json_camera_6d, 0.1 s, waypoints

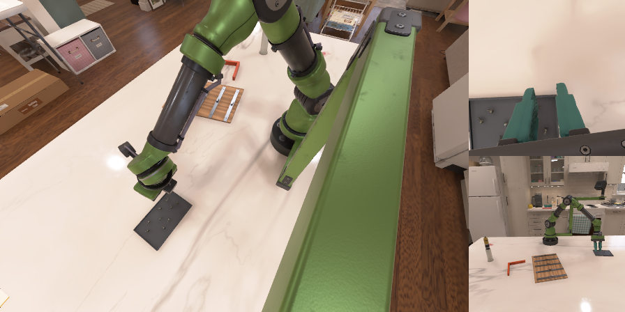R -219 86 492, -33 32 89, 45 -77 45, 26. Camera 530, 0 -50 -87
{"arm": {"position": [-0.219, 0.086, 0.492], "rotation": [-0.833, -0.543, -0.108, 0.447, -0.775, 0.448], "gripper": 0.026}}

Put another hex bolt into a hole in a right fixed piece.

{"arm": {"position": [-0.230, 0.136, 0.482], "rotation": [-0.856, -0.390, -0.340, 0.188, -0.847, 0.498], "gripper": 0.026}}
